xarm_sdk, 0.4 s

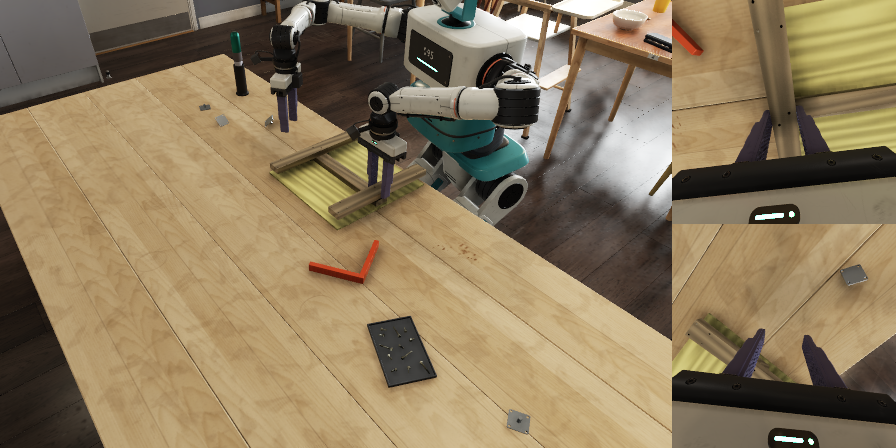R 505 -180 84, 1 0 -100, -67 -74 -1, 62. L 399 198 51, 0 0 -100, 22 -98 0, 40. Base. Camera 950 1107 839, -32 -69 -65, -90 43 -1
right.set_servo_cartesian([504.8, -179.8, 83.8, -179.6, -0.4, -42.0])
right.set_gripper_position(415)
left.set_servo_cartesian([399.5, 197.7, 51.1, 180.0, 0.1, 12.8])
left.set_gripper_position(262)
base.move(0.0, 0.0, 0.0)

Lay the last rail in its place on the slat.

right.set_servo_cartesian([504.6, -179.7, 83.6, -179.6, -0.3, -42.0])
left.set_servo_cartesian([401.1, 189.3, 38.9, 179.8, 0.0, 12.8])
left.set_gripper_position(3)
